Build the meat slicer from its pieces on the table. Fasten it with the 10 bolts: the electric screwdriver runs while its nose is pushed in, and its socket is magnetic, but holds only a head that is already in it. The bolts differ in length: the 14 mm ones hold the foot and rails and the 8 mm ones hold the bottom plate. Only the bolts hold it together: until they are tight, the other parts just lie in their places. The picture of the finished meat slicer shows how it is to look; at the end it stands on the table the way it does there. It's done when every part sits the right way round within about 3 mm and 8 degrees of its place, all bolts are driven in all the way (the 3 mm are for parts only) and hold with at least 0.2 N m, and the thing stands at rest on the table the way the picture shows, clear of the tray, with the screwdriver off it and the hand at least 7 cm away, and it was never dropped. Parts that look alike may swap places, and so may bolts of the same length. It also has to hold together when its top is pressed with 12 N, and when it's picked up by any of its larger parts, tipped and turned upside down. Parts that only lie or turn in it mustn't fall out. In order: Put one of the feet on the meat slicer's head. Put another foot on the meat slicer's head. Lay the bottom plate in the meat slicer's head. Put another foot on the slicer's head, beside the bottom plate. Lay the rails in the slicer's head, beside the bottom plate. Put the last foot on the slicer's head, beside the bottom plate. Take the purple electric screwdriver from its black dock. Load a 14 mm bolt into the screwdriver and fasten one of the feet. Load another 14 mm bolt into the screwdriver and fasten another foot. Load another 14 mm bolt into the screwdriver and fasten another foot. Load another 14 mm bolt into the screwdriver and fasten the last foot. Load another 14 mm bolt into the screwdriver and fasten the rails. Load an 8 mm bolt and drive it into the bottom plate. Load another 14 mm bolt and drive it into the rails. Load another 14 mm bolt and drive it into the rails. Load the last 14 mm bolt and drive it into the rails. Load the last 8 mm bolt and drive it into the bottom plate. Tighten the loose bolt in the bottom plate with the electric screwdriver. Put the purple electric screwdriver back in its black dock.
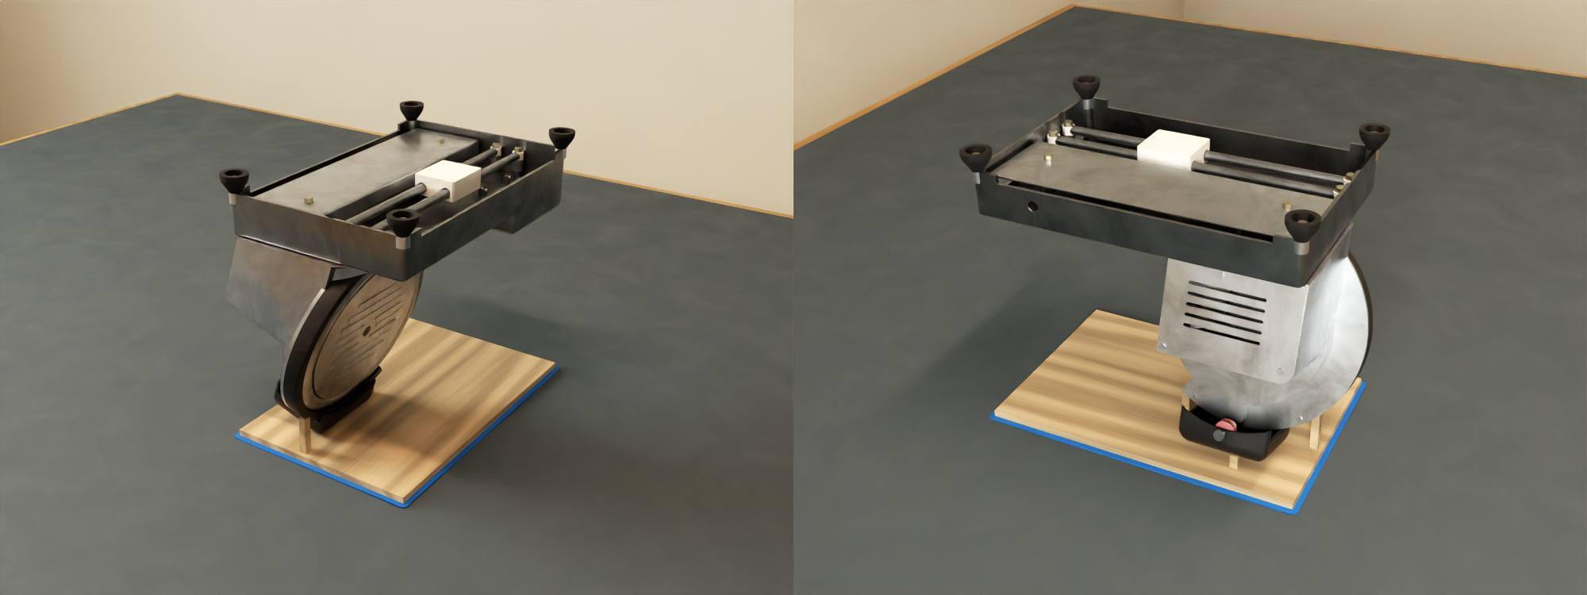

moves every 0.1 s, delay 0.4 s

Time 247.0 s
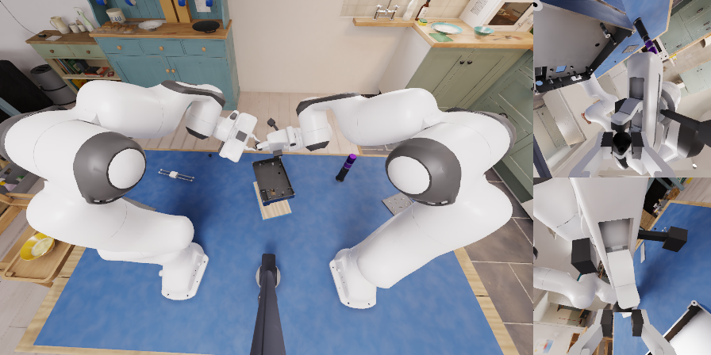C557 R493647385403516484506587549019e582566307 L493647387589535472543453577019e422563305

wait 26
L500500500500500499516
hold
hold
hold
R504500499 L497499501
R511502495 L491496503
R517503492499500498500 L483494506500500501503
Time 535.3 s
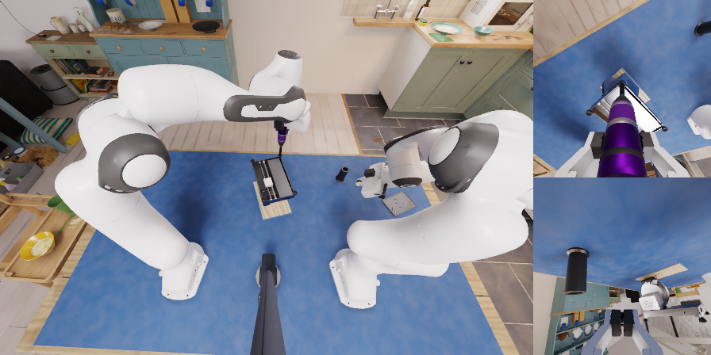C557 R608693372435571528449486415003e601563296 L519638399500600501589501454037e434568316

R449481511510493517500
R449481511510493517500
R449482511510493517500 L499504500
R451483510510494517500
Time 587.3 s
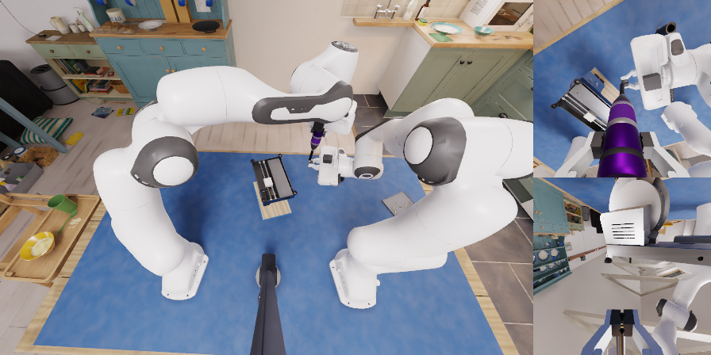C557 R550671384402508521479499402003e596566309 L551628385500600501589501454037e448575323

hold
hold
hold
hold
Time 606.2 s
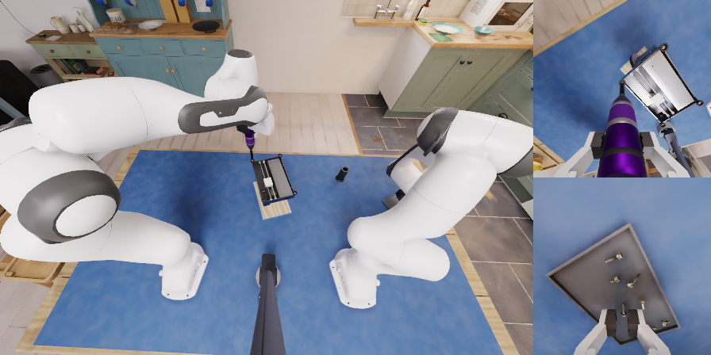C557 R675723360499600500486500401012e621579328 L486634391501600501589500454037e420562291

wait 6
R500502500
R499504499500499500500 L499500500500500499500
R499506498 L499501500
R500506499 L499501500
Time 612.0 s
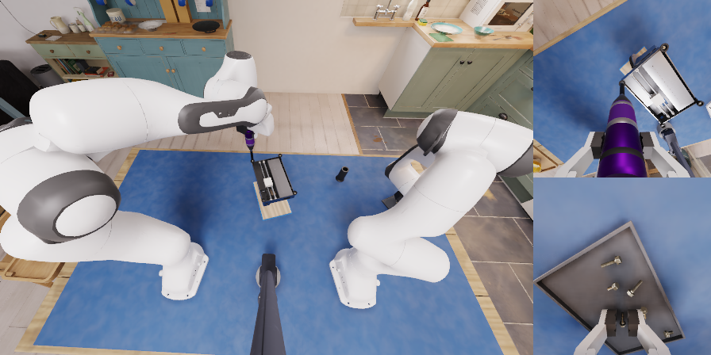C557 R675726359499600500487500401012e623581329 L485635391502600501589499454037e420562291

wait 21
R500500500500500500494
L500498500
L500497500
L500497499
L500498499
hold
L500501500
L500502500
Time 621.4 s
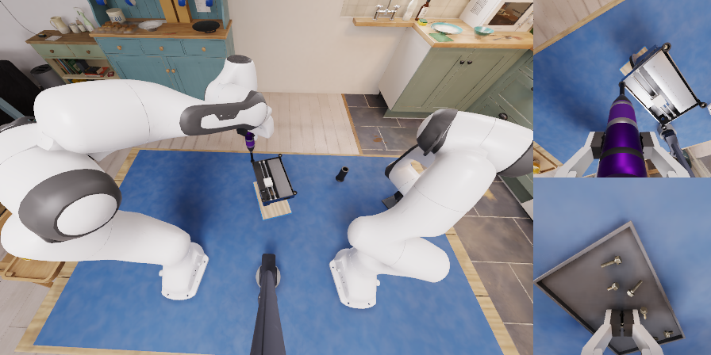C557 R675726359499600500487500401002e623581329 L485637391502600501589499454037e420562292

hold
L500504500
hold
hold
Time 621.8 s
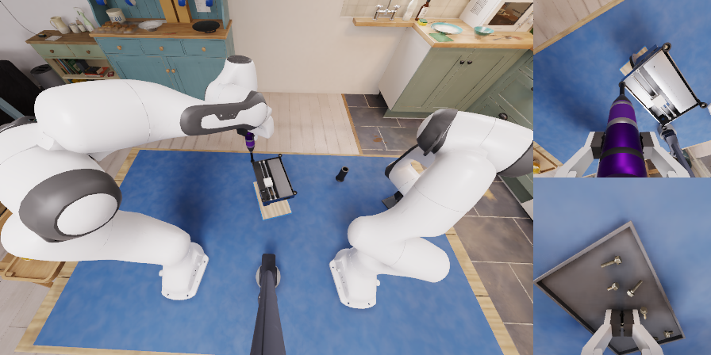C557 R675726359499600500487500401002e623581329 L485638391501600501589499454037e420562292

hold
hold
L499502500
L499500500
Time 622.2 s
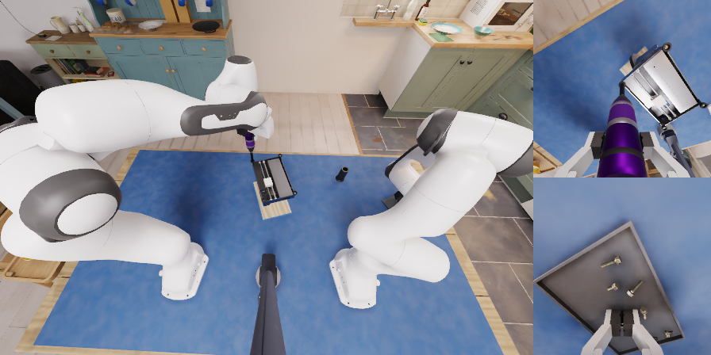C557 R675726359499600500487500401002e623581329 L485638391501600501589499454037e420562292

L500498500
hold
hold
hold
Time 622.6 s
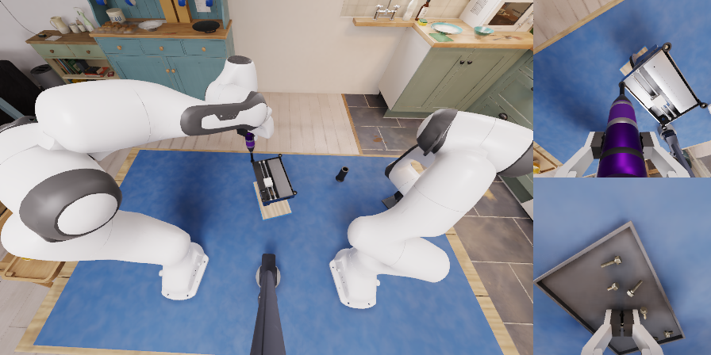C557 R675726359499600500487500401002e623581329 L485638391501600501589499454037e420562292

hold
hold
hold
hold
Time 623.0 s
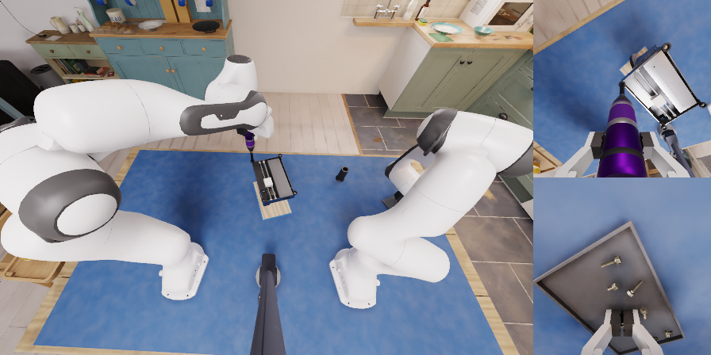C557 R675726359499600500487500401002e623581329 L485637391501600501589499454037e420562292

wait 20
R500497500
R499487500500500501500 L500502500
R494476501501500504500 L500503500
R480468505502500510500 L500504500
R465466507502500515500 L500504500
R454468509502501518500
R449472510503501519500 L500504500
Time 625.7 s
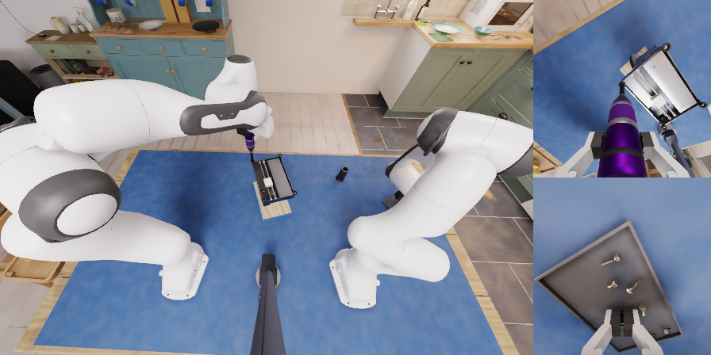C557 R675724359499600500487500401002e622580328 L485637391501600501589499454037e420562292

R446476511503501519500
R445478511503500519500
R444480511503500520500
R443481511503501520500
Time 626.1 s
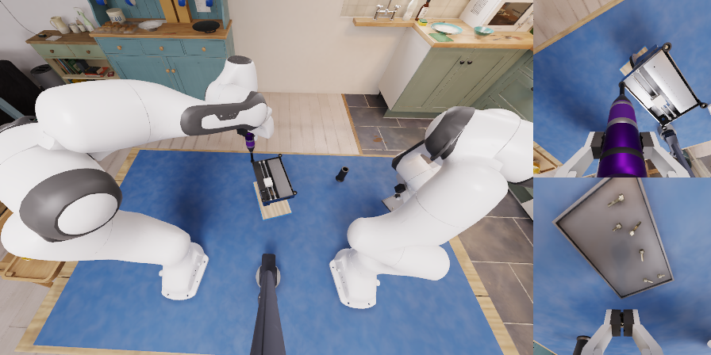C557 R663711362481598503486501401002e615571316 L485638391501600501589499454037e420562292

R443481511503501520500 L499504499
R444481511503501519500
R445481512503501519500
R444482511503500520500 L500504500
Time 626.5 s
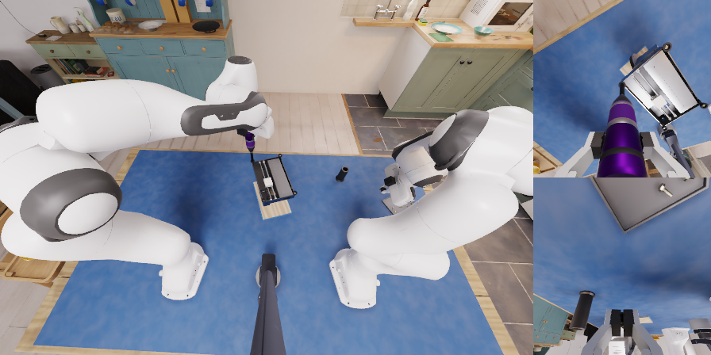C557 R640702366457590508485501401002e609566307 L485638391501600501589499454037e420562292

R444482511504500520500
R444481511504501520500
R444480511503501519500
R444481511503501519500
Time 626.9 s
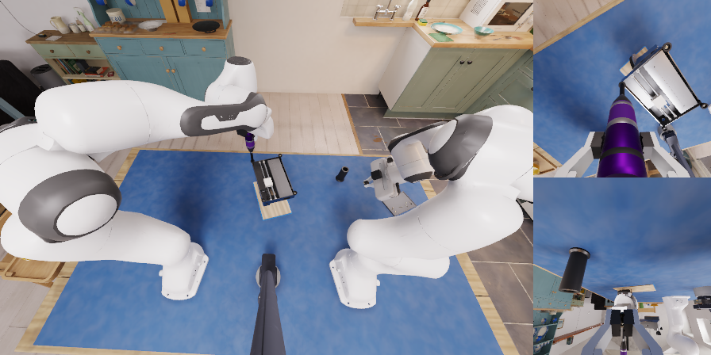C557 R617694371435575512483501401002e605564302 L485638391502600501589499454037e420562292

R445481511503501519500 L500504500
R445481511503501520500
R445481511504501520500
R445482511504501519500
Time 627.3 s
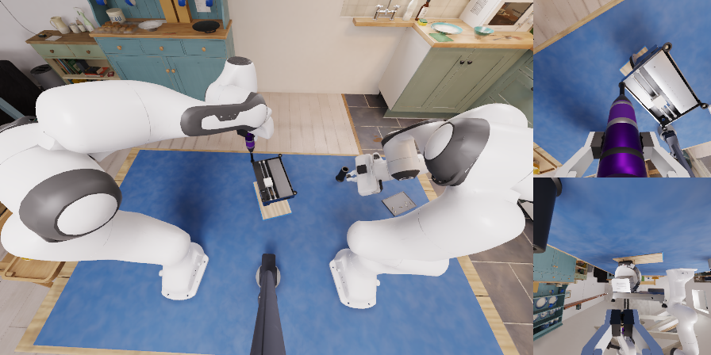C557 R594687375418555516482501402002e602564301 L485638391502600501589499454037e420562292

R448483511503501518500
R454485510502501516500 L500504500
R466488507502501511500
R479491504501501507500
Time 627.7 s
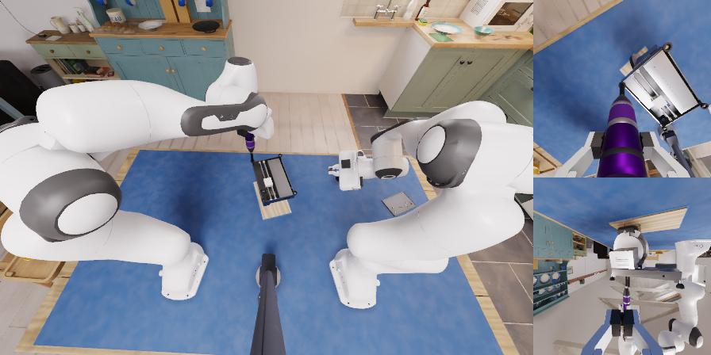C557 R571679380407531519481500402002e599564304 L485638391501600501589499454037e420562292

R491496502
L500504500
hold
R500500500
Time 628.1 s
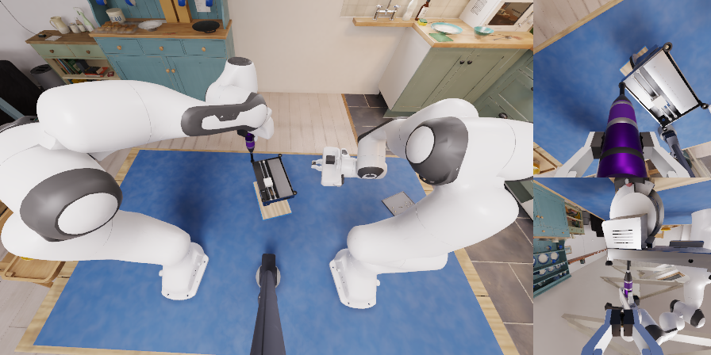C557 R553672383403510520480500402002e597565309 L485639391501600501589499454037e420562292

L499504500
hold
hold
L500504499
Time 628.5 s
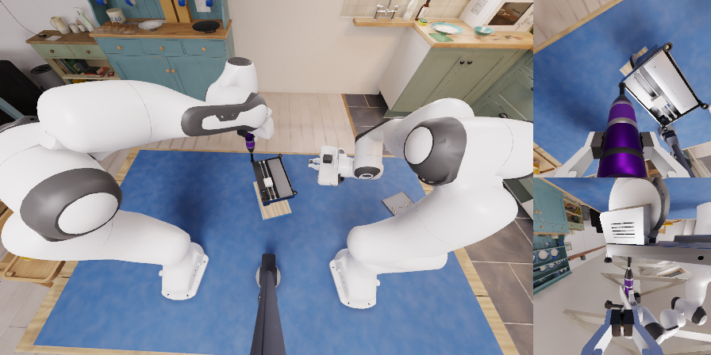C557 R550671384402507521479499402002e596566309 L485639391501600501589499454037e420562292

hold
hold
hold
hold
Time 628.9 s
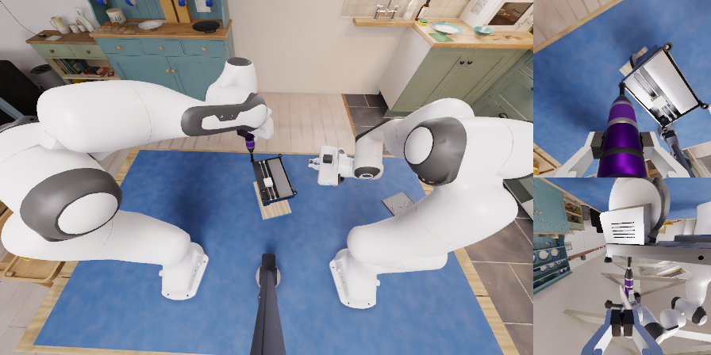C557 R550671384402507521479499402002e596566309 L485639391502600501589499454037e420562292

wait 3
L500503500
L500500500
L500498500
hold
hold
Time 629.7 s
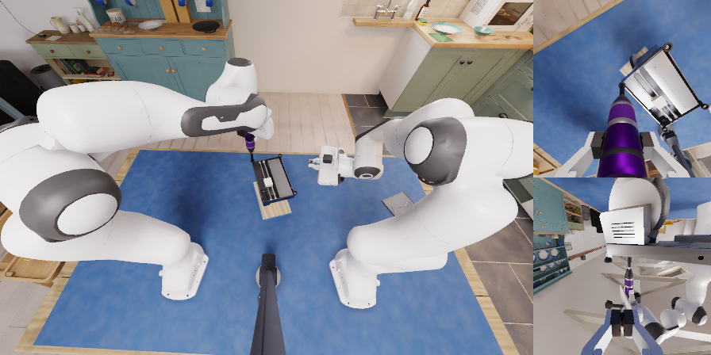C557 R550671384402507521479499402002e596566309 L485639391502600501589499454037e420562292

hold
hold
hold
hold
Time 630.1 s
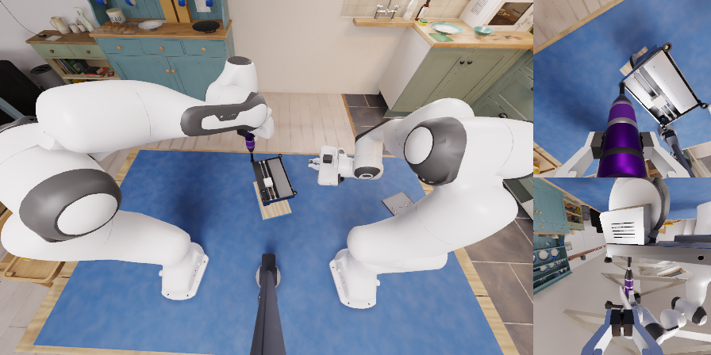C557 R550671384402507521479499402002e596566309 L485638391501600501589499454037e420562292

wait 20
L500496500
L500487500
L503475500
L510466499
L521466498
L535471497
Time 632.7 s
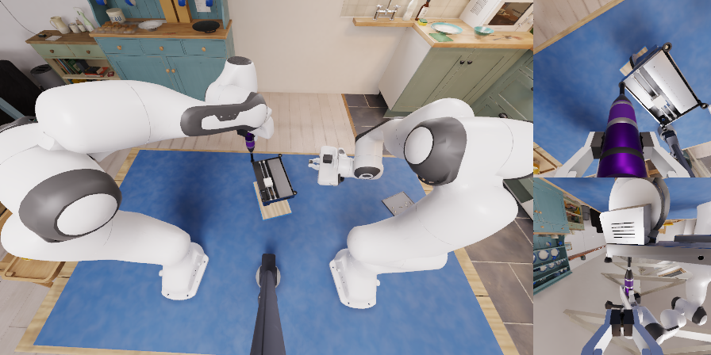C557 R550671384402507521479499402002e596566309 L485638391502600501589499454037e420562292

L545478496
L551484495
L552488495
L553491495
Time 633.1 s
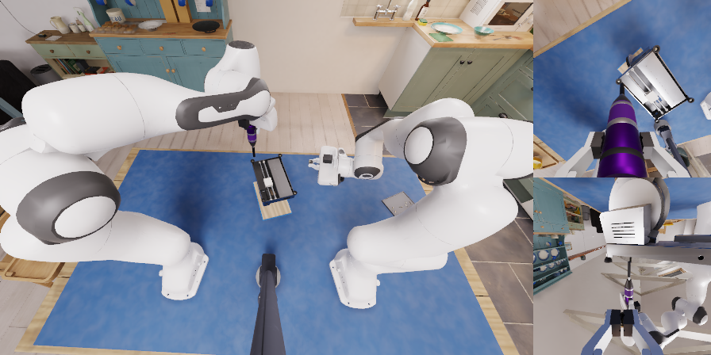C557 R550671384402507521479499402002e596566309 L489627390502600501589499454037e420562292

L553492495
L553492495
L553495495
L553499495
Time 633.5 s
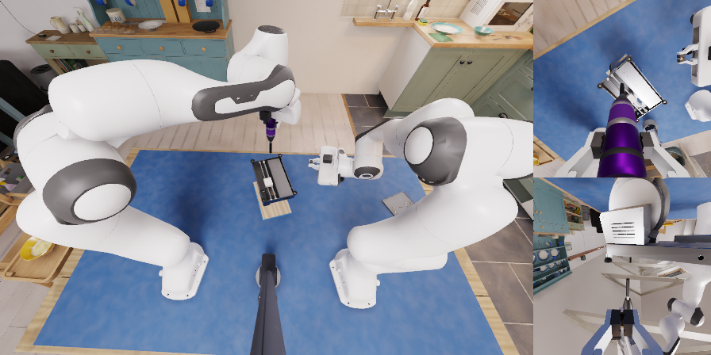C557 R550671384402507521479499402002e596566309 L509620388501600501589500454037e426563301

L549506496
L543516496
L532522497
L517523498
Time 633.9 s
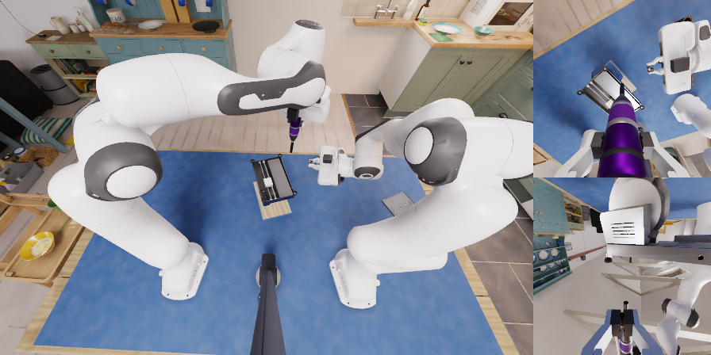C557 R550671384402507521479499402002e596566309 L531617386501600501589499454037e435567313

L505517500
L500508500
hold
hold
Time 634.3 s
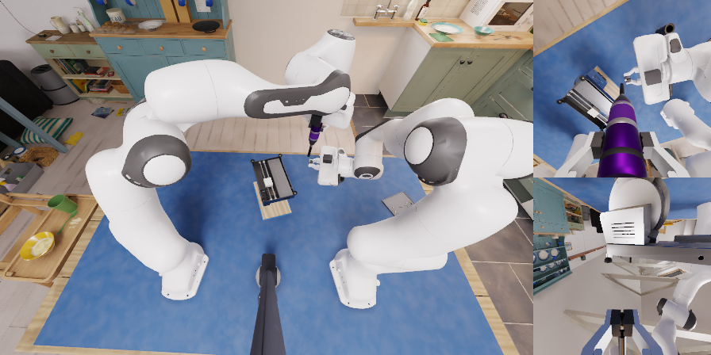C557 R550671384402507521479499402002e596566309 L549623384501600500589499454037e445574323

hold
hold
hold
hold
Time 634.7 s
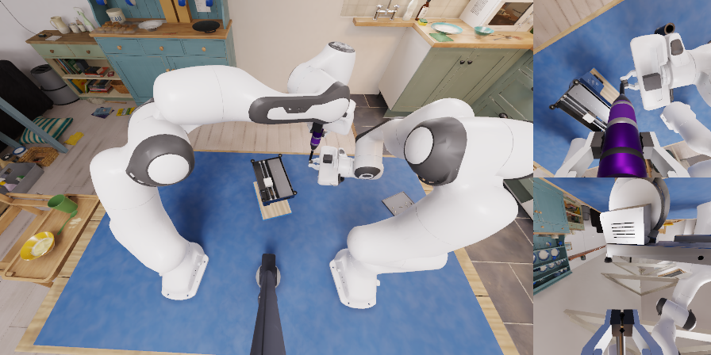C557 R550671384402507521479499402002e596566309 L550627384502600501589499454037e446575323

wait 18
L500500499
L500502498
L500502498
L500502499
L500501500
L499502500
L499502500
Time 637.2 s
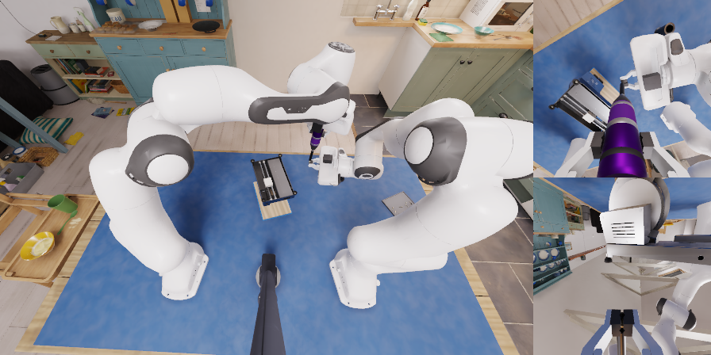C557 R550671384402507521479499402002e596566309 L550628384502600501589499454037e446574323

L500503500
L500504500
L500504500
L500504500
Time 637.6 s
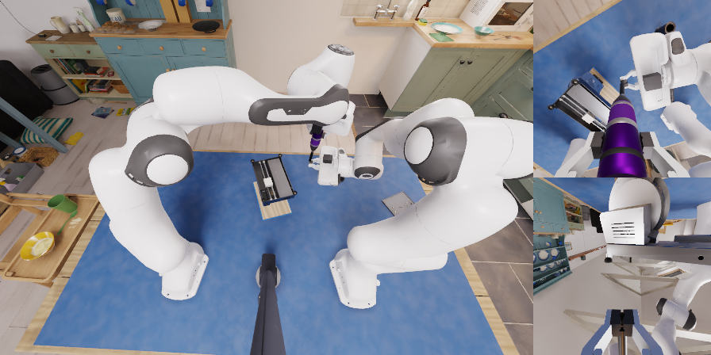C557 R550671384402507521479499402003e596566309 L550629384502600501589499454037e445574323

L500505500
hold
hold
L500502500
